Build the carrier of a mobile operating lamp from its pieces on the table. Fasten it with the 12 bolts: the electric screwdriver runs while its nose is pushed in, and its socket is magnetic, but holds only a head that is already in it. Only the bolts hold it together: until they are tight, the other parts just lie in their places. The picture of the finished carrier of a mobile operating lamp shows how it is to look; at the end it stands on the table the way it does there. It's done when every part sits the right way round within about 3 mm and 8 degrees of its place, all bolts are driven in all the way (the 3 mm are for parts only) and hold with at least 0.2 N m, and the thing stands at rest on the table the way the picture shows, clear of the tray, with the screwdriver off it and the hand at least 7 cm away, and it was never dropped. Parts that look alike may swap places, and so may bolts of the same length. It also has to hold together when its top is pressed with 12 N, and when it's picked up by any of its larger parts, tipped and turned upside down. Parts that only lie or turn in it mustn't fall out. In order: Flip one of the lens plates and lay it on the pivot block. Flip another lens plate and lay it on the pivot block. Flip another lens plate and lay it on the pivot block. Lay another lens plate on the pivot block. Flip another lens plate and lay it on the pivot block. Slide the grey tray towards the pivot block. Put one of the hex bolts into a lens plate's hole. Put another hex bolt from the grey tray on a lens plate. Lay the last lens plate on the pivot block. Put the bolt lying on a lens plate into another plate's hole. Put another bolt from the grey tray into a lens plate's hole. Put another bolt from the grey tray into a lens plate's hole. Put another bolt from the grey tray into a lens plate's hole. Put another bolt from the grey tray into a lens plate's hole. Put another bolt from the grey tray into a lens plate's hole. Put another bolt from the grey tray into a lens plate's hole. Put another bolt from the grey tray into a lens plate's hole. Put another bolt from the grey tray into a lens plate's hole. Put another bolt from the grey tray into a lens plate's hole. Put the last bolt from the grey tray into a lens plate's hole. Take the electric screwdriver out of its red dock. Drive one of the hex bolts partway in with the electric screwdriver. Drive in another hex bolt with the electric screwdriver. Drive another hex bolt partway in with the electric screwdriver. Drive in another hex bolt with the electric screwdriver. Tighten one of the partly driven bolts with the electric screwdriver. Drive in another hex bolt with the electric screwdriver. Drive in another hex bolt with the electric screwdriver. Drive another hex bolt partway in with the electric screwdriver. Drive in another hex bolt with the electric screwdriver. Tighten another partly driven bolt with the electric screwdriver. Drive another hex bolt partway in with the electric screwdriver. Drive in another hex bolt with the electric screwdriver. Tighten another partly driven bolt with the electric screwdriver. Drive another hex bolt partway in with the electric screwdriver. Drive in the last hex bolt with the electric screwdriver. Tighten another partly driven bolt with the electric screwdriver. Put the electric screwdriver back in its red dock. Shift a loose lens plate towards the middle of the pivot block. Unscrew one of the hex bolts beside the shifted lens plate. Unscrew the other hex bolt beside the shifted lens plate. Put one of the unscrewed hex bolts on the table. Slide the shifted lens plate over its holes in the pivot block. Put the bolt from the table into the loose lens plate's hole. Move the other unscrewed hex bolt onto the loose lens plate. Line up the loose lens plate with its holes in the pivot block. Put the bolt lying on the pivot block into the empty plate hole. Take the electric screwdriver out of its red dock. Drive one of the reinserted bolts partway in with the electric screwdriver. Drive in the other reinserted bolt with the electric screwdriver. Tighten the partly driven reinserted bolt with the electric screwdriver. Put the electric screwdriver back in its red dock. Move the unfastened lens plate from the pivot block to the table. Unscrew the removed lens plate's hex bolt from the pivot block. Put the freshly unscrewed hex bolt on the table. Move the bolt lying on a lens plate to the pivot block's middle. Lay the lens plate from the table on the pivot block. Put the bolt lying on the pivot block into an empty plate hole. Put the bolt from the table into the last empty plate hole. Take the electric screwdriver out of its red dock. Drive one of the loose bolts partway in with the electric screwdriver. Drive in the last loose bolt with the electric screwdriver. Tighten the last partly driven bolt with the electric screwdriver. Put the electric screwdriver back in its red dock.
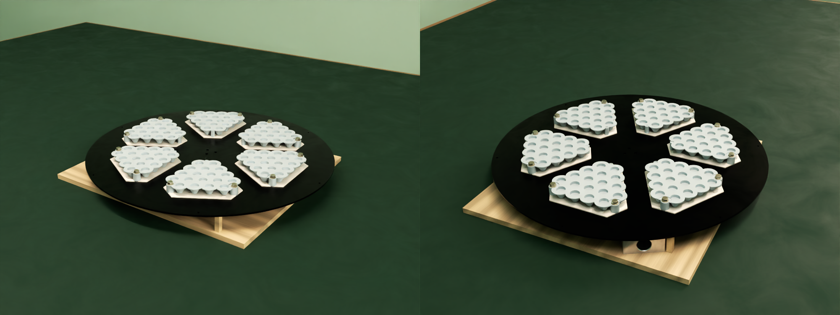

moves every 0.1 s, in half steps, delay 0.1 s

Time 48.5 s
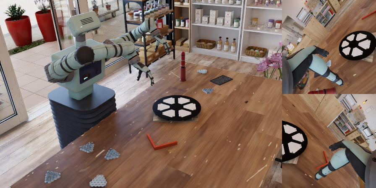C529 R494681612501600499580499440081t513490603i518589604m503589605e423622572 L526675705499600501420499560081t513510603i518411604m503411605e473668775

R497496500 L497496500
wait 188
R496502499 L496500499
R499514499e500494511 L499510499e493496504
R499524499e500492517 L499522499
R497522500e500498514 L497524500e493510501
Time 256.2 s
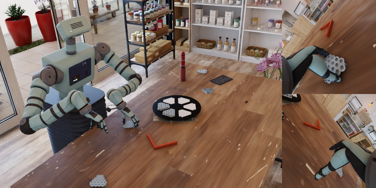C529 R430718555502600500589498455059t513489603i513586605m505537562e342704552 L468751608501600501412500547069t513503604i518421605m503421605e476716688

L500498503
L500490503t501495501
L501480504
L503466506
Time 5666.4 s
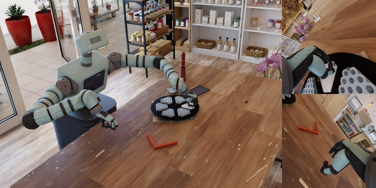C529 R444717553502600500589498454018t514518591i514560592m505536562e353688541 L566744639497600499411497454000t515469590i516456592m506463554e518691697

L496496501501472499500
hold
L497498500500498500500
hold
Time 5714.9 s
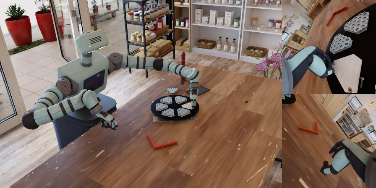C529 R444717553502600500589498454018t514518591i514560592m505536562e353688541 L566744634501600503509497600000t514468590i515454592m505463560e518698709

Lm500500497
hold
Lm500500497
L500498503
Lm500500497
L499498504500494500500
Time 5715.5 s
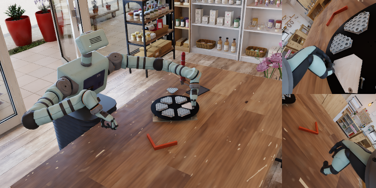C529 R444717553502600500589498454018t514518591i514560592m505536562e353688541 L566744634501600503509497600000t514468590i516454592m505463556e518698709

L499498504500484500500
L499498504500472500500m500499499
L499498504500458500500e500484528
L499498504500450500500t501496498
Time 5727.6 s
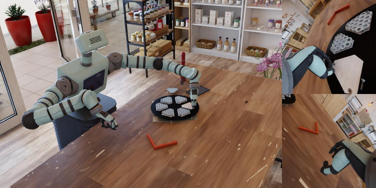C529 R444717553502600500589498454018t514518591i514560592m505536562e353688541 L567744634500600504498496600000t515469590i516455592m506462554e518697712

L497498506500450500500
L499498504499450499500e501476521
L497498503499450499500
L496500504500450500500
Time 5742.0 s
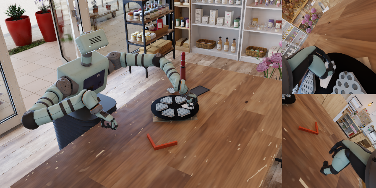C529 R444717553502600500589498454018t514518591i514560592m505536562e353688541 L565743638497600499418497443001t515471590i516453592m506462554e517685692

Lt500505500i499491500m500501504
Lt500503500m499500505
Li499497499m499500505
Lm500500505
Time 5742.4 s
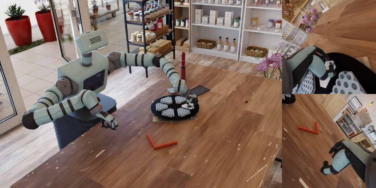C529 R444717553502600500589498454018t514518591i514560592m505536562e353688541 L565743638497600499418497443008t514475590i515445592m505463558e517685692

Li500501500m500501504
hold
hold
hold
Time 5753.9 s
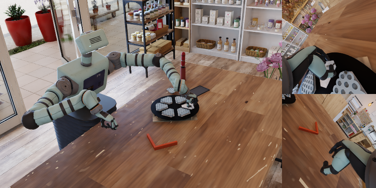C529 R444717553502600500589498454018t514518591i514560592m505536562e353688541 L565743638497600499418497443008t514475590i515446592m505464562e517684693

L496486510493502496500i500501500
L491490517487506493500
L488492523483510491500
L487494524480510488500
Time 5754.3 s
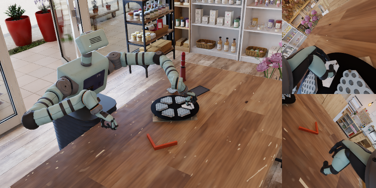C529 R444717553502600500589498454018t514518591i514560592m505536562e353688541 L563741641502599490415497447006t514474590i515447592m505464562e518682702

L487496524480510488500
L490496518483508491500
L494498514489504494500
L497498508494502497500
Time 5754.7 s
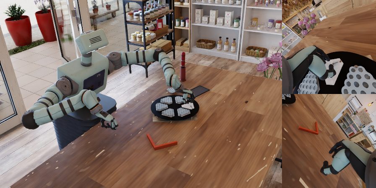C529 R444717553502600500589498454018t514518591i514560592m505536562e353688541 L562741644509597477412497453006t514474590i515447592m505464562e518682713

hold
hold
hold
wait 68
L499496501499502499500
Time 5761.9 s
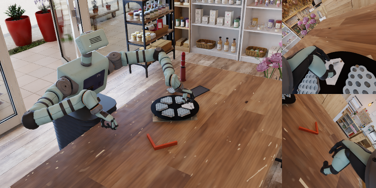C529 R444717553502600500589498454018t514518591i514560592m505536562e353688541 L562741645509597477412497453006t514474590i515447592m505464562e518682713

L500498500499508499500
L503502500500514500500
L506504500500524500500
L507502499500530500500
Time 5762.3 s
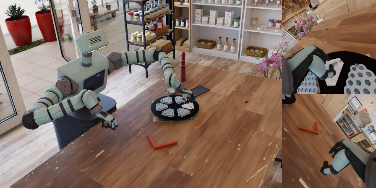C529 R444717553502600500589498454018t514518591i514560592m505536562e353688541 L563742644507597476407497464006t514474590i515447592m505464562e518683716

L506502500500526500500
L503500500500518500500
L500498500499510499500
hold
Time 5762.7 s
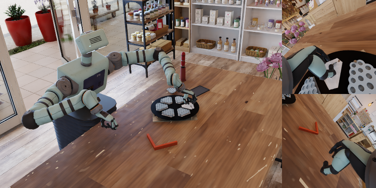C529 R444717553502600500589498454018t514518591i514560592m505536562e353688541 L564743644503597475403498478006t514474590i515447592m505464562e518684719

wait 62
Lt500499500i500503500
L499498501t500500499i500502499
L500500500t501497499i501504498m500500499
L500504497t501495498i501506497m500500497
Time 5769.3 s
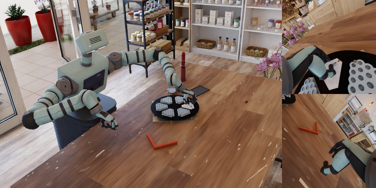C529 R444717553502600500589498454018t514518591i514560592m505536562e353688541 L564743643503597475403498478005t515474590i515449591m505464562e518684719

L500504494499498501500t501494498
L499504496m500500497
L499506499t500497499i500503499m500500497
L499506501t499502502i499496502m500500502
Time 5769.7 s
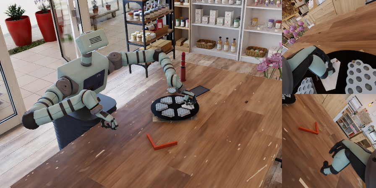C529 R444717553502600500589498454018t514518591i514560592m505536562e353688541 L564745642503597474403497477000t516468588i516454589m505464558e518685717

L499506501i499496503m500500504
L499508501
L499508501
L497506500
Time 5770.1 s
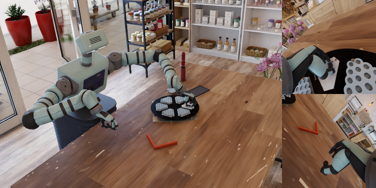C529 R444717553502600500589498454018t514518591i514560592m505536562e353688541 L564748642503597474403497477000t515470590i515450592m505464562e518686717

L497506500
L499496501
Lt500501501i500499501
hold
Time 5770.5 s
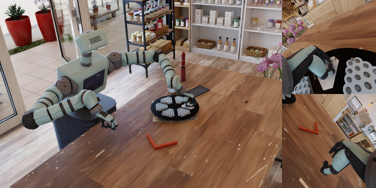C529 R444717553502600500589498454018t514518591i514560592m505536562e353688541 L564748642503597474403497477001t515471590i515451592m505464562e518687717

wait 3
L499498501
L499500501
L499502501i499499500
hold
Lt500499500i500501500
L499500501t500497499i500503499m500500499
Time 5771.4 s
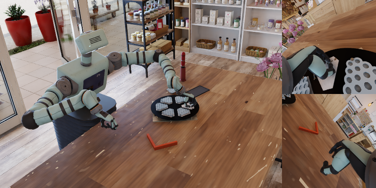C529 R444717553502600500589498454018t514518591i514560592m505536562e353688541 L564748642503597474403497477001t515471590i515450591m505464562e518687717

Lt500494498i501506498m500500497
Lt500494497
Li501504498m500500497
Lt501495498i501503499m500500497
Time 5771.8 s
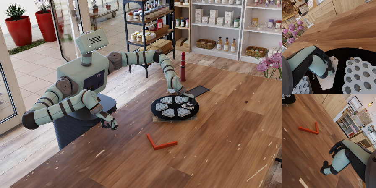C529 R444717553502600500589498454018t514518591i514560592m505536562e353688541 L564748642503597474403497477000t515467589i516455590m505464559e518687717

hold
Lm500500497
Li500503499
Lt501495498m500500497
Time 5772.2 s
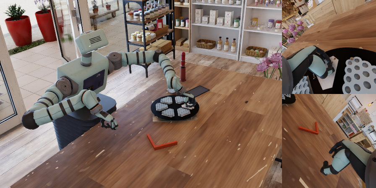C529 R444717553502600500589498454018t514518591i514560592m505536562e353688541 L564748642503597474403497477000t515467589i517456590m505464555e518687717

hold
Lm500499498
hold
Lm500499499
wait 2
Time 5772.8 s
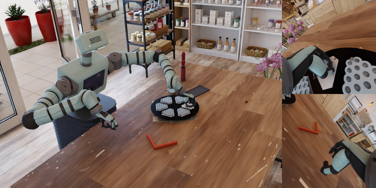C529 R444717553502600500589498454018t514518591i514560592m505536562e353688541 L564748642503597474403497477000t515467589i516456590m505463553e518687717

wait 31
Lt500496499e500518497
Lt500497499i500502499e497546503
Li500501499m500500501e494566506
Le491574503
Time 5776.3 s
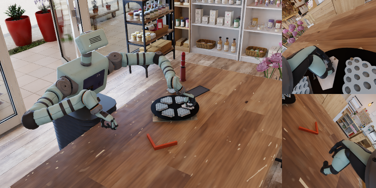C529 R444717553502600500589498454018t514518591i514560592m505536562e353688541 L564748642503597474403497477000t514467590i516456590m505463553e517695718

Lt500498499m500500502e489580497
Le483582491
Li500501500m500500502e479584484
L499498501t501498500e473586479
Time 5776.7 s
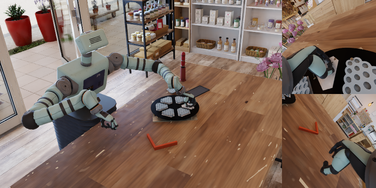C529 R444717553502600500589498454018t514518591i514560592m505536562e353688541 L564748642502597474403496477000t514468590i516456590m505463555e514712718

L499500501501500499500m500500502e469586469
Le464582460
Le457578453
Le452570446
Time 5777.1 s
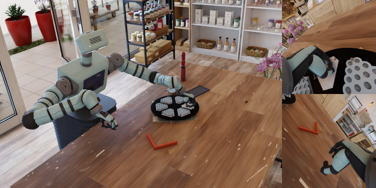C529 R444717553502600500589498454018t514518591i514560592m505536562e353688541 L564748642502597475403497477000t515468590i516456591m505463556e506729711

Lt500497499e451562439
Le450552434
Le450542432
Le451532430
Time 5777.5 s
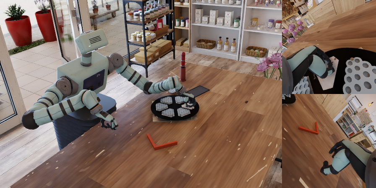C529 R444717553502600500589498454018t514518591i514560592m505536562e353688541 L564748642503597475403497477000t515467590i516456591m505463556e498739701

L503496503500500500500
hold
Lm500500501
hold
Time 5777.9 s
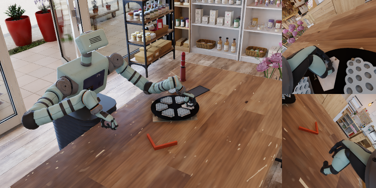C529 R444717553502600500589498454018t514518591i514560592m505536562e353688541 L564748642503597475403497477000t515466590i516455591m506463557e498739701

hold
hold
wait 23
Li501502499
hold
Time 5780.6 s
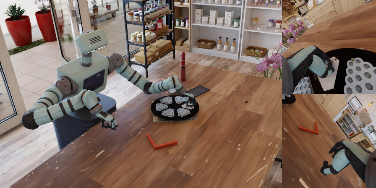C529 R444717553502600500589498454018t514518591i514560592m505536562e353688541 L564747642503597475403497477000t515466590i516455591m506463557e498739701

hold
hold
hold
hold
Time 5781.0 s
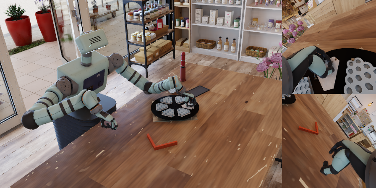C529 R444717553502600500589498454018t514518591i514560592m505536562e353688541 L564747642503597475403497477000t515466590i517455591m506463557e498739701

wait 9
Lt500499500
hold
hold
hold
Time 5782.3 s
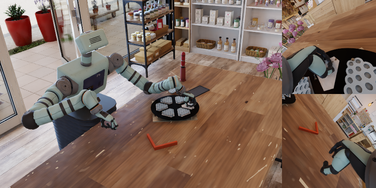C529 R444717553502600500589498454018t514518591i514560592m505536562e353688541 L564747642503597475403497477000t515466590i517456591m506463557e498739701

hold
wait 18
L499496501e517484517
Le532466539
Le539454546
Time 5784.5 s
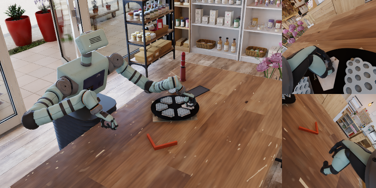C529 R444717553502600500589498454018t514518591i514560592m505536562e353688541 L564747642503597475403497477000t515466590i517456591m506463557e501736705

Le541446544
Le536444540
Le522460523
hold
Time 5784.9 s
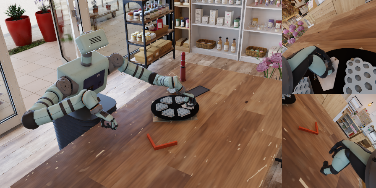C529 R444717553502600500589498454018t514518591i514560592m505536562e353688541 L564747642503597475403497477000t515466590i517456591m506463557e508725713

hold
Lt501498499
hold
hold
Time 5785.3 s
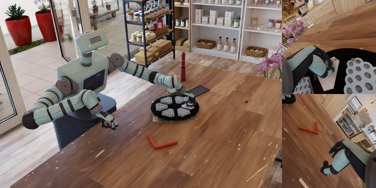C529 R444717553502600500589498454018t514518591i514560592m505536562e353688541 L564747642503597475403497477000t515466590i517456591m506463557e508725713

hold
L499496501
L499492501
L499488501
